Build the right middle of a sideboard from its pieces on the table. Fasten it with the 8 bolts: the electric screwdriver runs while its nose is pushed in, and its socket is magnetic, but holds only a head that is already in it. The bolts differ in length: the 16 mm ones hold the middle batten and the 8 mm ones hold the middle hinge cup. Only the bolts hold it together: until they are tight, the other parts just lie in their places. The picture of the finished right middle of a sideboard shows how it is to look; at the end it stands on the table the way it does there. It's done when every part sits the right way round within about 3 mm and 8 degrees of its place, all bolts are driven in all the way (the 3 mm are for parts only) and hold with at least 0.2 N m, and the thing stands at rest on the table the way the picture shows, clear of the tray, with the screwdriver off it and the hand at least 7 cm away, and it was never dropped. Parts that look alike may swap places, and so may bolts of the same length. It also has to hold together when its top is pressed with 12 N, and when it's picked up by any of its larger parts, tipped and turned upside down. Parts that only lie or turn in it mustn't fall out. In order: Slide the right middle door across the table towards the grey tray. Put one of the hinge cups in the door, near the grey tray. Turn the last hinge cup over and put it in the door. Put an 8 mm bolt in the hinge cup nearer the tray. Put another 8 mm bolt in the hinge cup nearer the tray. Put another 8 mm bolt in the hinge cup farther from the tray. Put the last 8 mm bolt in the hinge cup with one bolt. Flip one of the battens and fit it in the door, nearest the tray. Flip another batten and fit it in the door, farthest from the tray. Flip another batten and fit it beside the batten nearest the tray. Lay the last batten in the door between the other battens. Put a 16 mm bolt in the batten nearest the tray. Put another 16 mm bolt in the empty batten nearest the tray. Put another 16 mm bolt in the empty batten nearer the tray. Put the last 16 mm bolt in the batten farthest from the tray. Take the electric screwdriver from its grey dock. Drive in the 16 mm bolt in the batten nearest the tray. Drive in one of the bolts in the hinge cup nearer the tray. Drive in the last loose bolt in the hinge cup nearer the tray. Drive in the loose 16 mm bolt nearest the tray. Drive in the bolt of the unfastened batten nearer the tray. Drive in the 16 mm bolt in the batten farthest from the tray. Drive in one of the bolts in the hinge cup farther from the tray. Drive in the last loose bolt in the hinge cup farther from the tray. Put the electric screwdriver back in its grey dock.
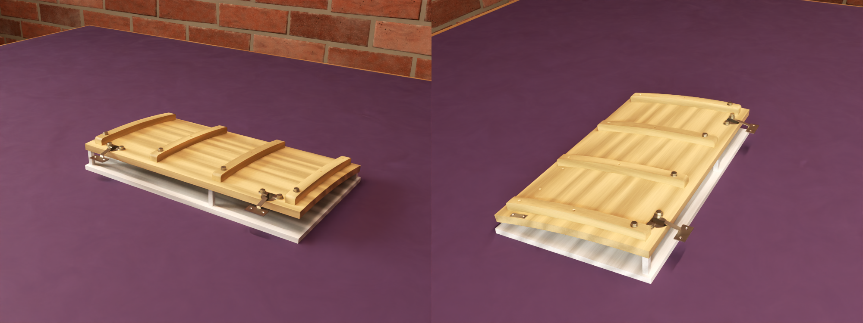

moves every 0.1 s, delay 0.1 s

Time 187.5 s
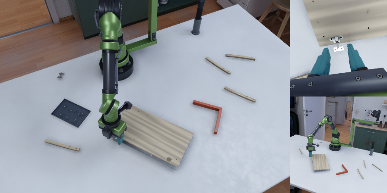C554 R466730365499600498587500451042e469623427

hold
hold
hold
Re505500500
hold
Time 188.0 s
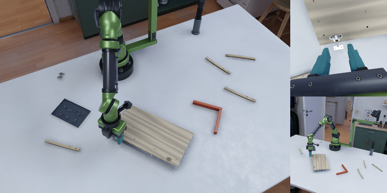C554 R466730365499600498587500451042e470624427

hold
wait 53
R498497503500502500500
R495493506500505500504
R489488512500511500500
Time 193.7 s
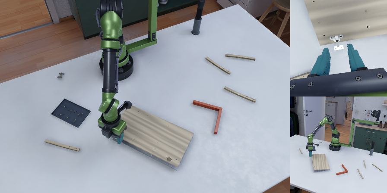C554 R466729366499600498586500449042e470623428

R482484520500518500503
R476482528500525500500
R472483535501530500500
R469487540501533499500
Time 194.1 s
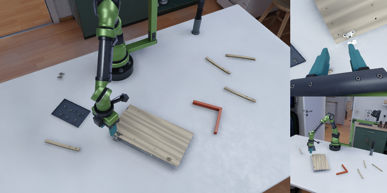C554 R457722376498600498566500425045e467616440

R465492542500534499503
R463496541501535500500
R463498538501536500504
R461499536501536500500
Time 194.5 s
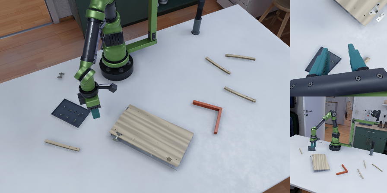C554 R442719395499600500519500402045e462612453

R458500535501536500506
R457501533500536500500
R457501531500535500500
R458501531501534500500
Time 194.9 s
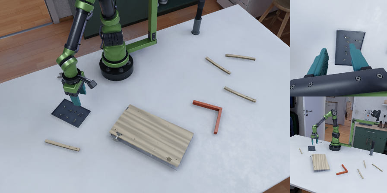C554 R423719410500600500464500407051e458611458

R458503533501533500500
R461505536500532501500
R466506539500532501503
R469507542500532500500
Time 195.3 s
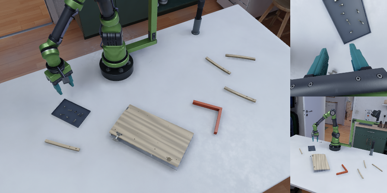C554 R406721426500600500423500437051e455611456

R472509544500531500504
R477511542500529501500
R481513537501527501504
R487515530501522500500
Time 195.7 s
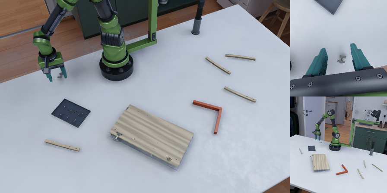C554 R395725445500600500402500479055e449613450

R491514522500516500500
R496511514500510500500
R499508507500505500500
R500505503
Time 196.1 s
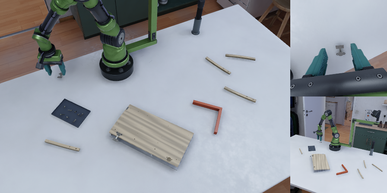C554 R392731453501600500400501501055e443616446

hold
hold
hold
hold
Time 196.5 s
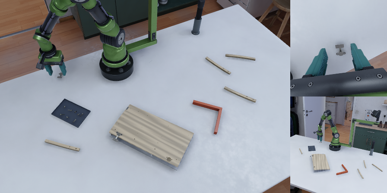C554 R392731454501600500400501502055e443616446

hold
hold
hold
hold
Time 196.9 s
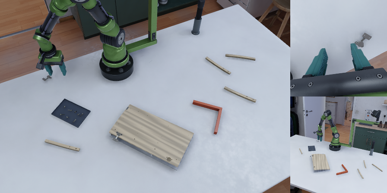C554 R392731454501600500400501502055e443616446

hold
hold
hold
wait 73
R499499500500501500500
